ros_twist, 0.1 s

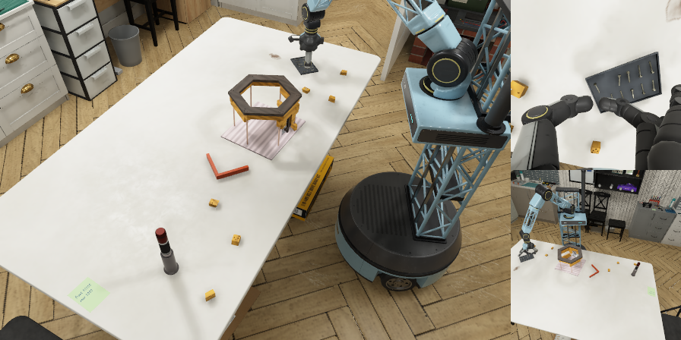R 552 -454 48, 0 -3 -100, 3 -100 3, 9, tips 0 -17 158, 30 124 157, 0 15 160, -30 124 157. Base. Camera 581 1306 1154, 9 -67 -73, -99 -13 0

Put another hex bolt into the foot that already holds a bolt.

twist: {linear: {x: 0.011, y: 0.001, z: -0.021}, angular: {x: 0.00, y: 0.00, z: 0.00}}
gripper: {position: 0.008}
thumb: {thumb_x: 0.000, thumb_y: 0.000, thumb_z: 0.000}
index: {index_x: 0.000, index_y: 0.000, index_z: 0.000}
middle: {middle_x: 0.000, middle_y: 0.000, middle_z: 0.000}
ring: {ring_x: 0.000, ring_y: 0.000, ring_z: 0.000}
cmd_vel: {linear: {x: 0.000, y: 0.000}, angular: {z: 0.00}}
